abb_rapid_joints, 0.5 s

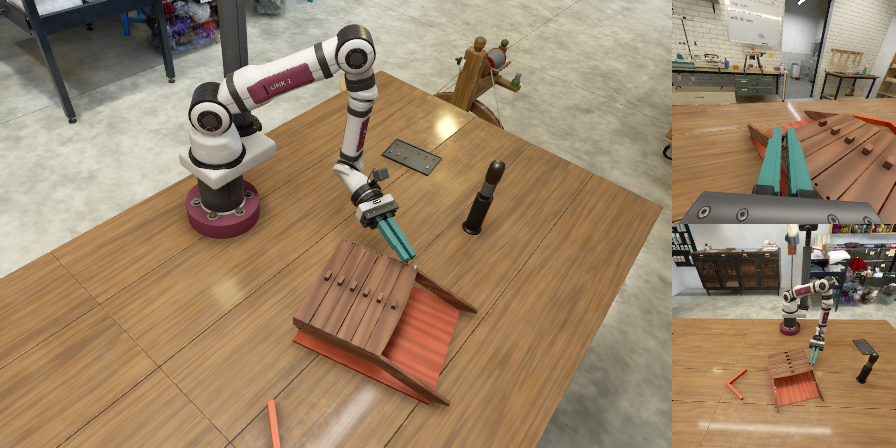R joints -44 57 125 -146 97 -26, 431 124 102, 93 -32 -19, -32 -95 -1, 6. Camera 682 -484 829, -41 56 -72, 75 65 8
MoveAbsJ [-44.4,57.1,125.3,-146.3,96.6,-26.4], vmax, fine, tool0;
g_MoveTo 6.1;

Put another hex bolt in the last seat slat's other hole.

MoveAbsJ [-44.3,58.9,124.2,-146.6,97.1,-26.0], vmax, fine, tool0;
g_MoveTo 0.1;
